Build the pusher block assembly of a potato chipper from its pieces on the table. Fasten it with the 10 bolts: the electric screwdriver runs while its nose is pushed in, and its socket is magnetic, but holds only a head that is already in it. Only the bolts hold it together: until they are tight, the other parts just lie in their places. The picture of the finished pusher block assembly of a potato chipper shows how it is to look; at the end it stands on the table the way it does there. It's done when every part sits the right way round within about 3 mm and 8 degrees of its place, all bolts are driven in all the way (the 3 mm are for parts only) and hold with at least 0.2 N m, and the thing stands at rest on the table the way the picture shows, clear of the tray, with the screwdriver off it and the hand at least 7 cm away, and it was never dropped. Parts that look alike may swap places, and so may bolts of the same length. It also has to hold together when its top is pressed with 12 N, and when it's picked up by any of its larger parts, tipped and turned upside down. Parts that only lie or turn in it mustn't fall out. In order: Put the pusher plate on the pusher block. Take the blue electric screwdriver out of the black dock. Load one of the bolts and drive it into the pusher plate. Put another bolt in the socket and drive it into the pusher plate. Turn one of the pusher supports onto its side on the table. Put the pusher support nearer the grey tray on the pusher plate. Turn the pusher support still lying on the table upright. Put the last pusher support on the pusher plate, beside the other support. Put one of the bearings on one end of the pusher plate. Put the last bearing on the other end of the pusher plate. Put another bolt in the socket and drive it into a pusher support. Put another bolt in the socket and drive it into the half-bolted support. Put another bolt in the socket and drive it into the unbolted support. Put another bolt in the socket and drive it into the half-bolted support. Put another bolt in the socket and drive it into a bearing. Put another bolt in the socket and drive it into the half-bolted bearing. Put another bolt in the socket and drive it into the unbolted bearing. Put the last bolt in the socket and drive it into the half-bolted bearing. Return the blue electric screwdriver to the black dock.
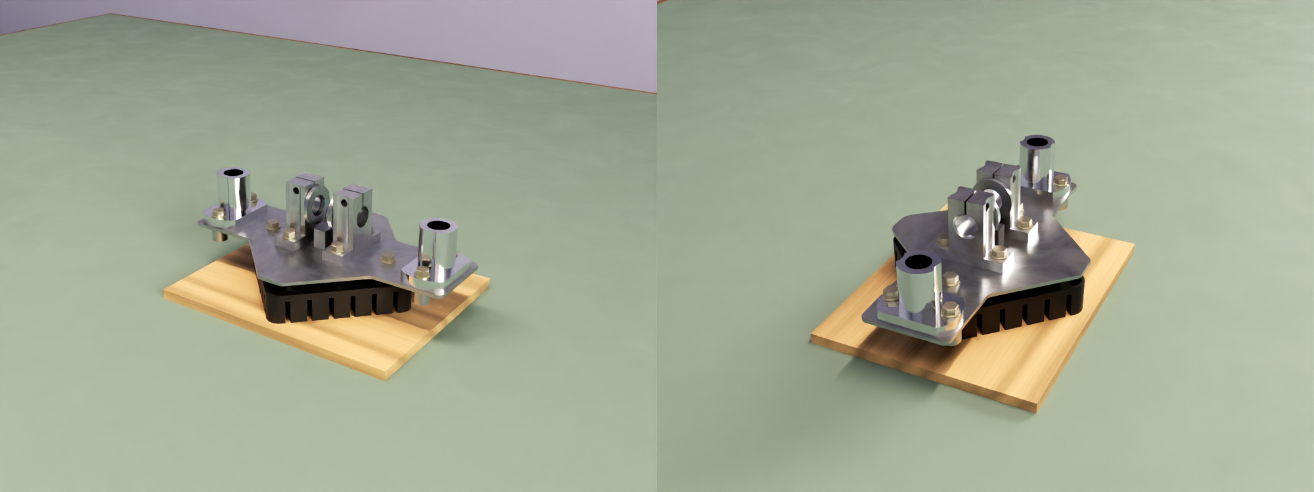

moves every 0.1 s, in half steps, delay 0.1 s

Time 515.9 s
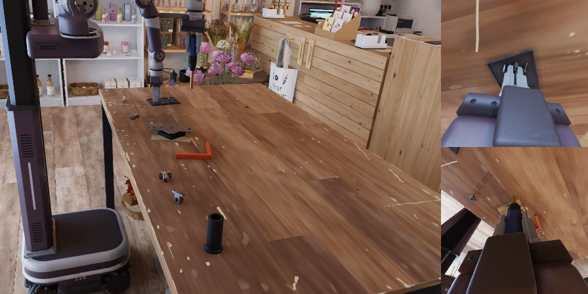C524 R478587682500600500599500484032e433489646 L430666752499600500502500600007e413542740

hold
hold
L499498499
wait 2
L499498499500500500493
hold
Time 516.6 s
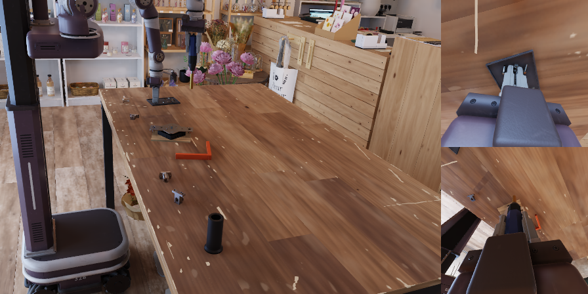C524 R478587682500600500599500484032e433489646 L430667753499600500502500600007e413543740

hold
hold
hold
hold
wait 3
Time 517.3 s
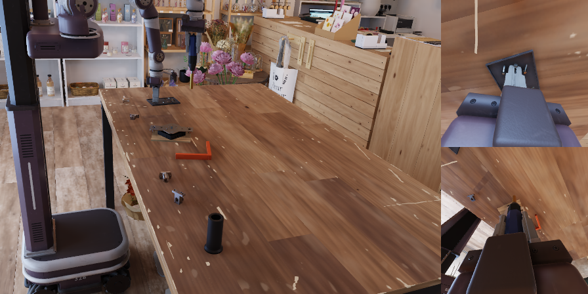C524 R478587682500600500599500484032e433489646 L430667753499600500502500600003e413543740

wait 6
L499492499
L499480499500502500500
L497470497499508501500
L497466494496518504500
L497466494494528506500
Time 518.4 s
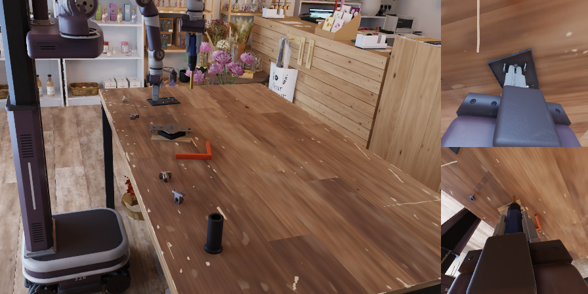C524 R478587682500600500599500484032e433489646 L430663752499600499506501600003e413538741

L497466497494530506500
L499468499500524497500
L504472501514512480500
L508474506527504462500
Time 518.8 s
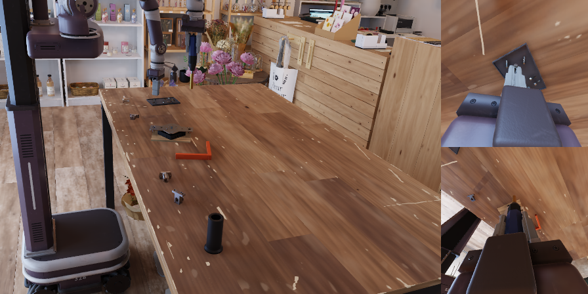C524 R478587682500600500599500484032e433489646 L430656752499600499525502597003e412531740

L510472507531500455500
L510472501528504460500
L510478493521514476500
L516484479518528487500
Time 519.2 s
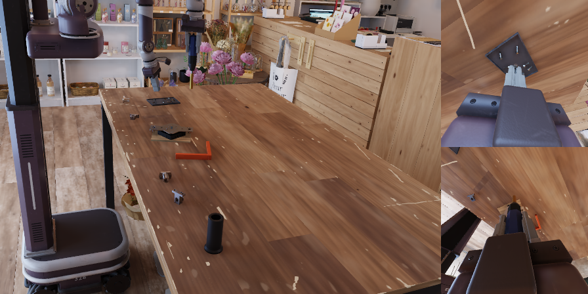C524 R477587682500600500599500484032e433489646 L432651753527595519524475594003e410527738

L526490460521544490500
L533490448528558489500
L534488441533564487500
L534488441534564486500
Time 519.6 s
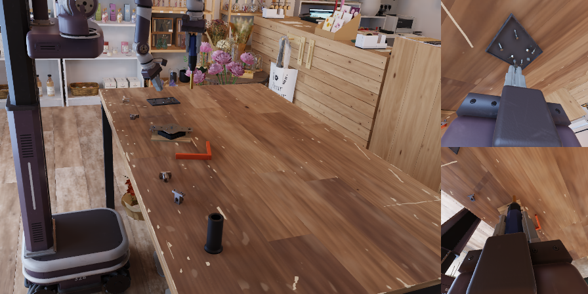C524 R478587682500600500599500484032e433489647 L438649745541588523552457574003e413529730

L537490441537564486500
L540490441540564486500
L538490436541564485500
L537490435542562483500
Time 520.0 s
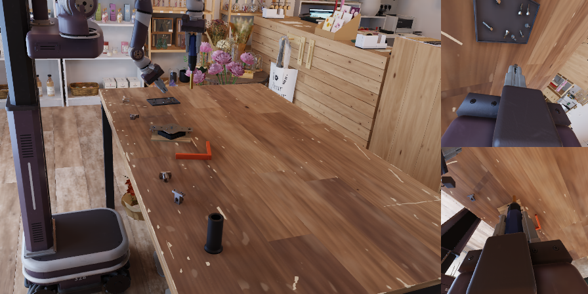C524 R478587682500600500599500484032e433490647 L446647733560577523571436529003e416534721

L535492436545560483500
L535492436547558482500
L537490435548556480500
L537488435550552479500
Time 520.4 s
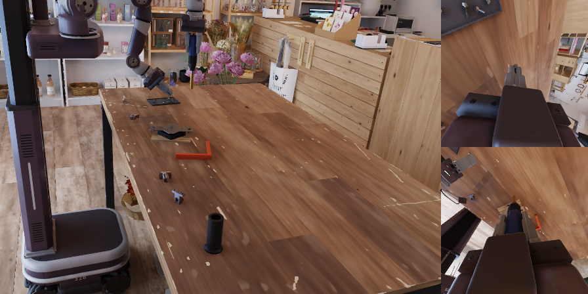C524 R478587682500600500599500484032e433489647 L454645720577562516564428475003e417542711

L535488434552552476500
L531488432552550476500
L531486435554546475500
L534486435557542472500
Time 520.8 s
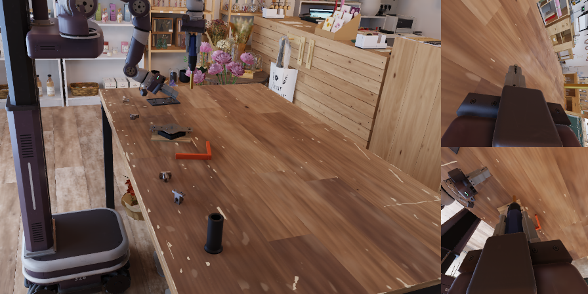C524 R478587682500600500599500484032e433489646 L462643706590544506535439429003e417550703

L537486435558540470500
L535486436557536469500
L534486435558532468500
L531486435555526468500
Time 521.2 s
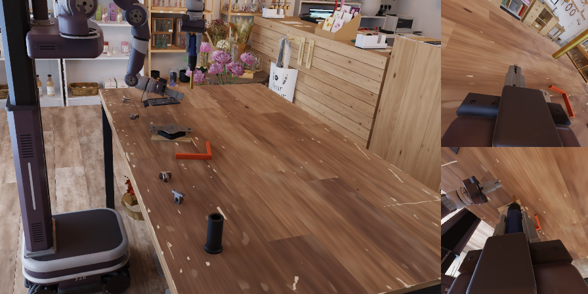C524 R478587682500600500599500484032e433489646 L470640693597524494501471404003e416559695

L528488438541520473500
L524488445527512482500
L518490459513506493500
L511492475504502499500
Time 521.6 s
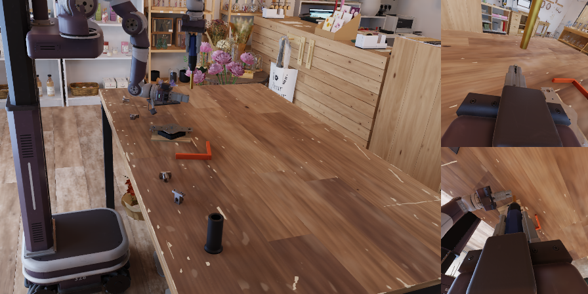C524 R478587682500600500599500484032e433489647 L476638681599510486486499401003e415564688

hold
hold
hold
hold
